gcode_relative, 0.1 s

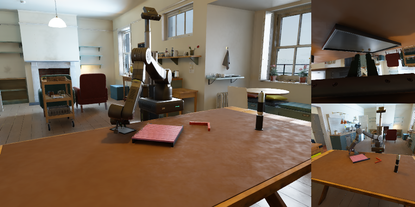R 246 -425 34, -68 45 -58, -55 -84 0, 13. Base. Camera 1463 -921 415, -84 51 -19, 52 85 -1

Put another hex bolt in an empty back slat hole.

G91 G1 X-1.7 Y1.1 Z-2.6 A0.0 B0.0 C-0.2 S13.0
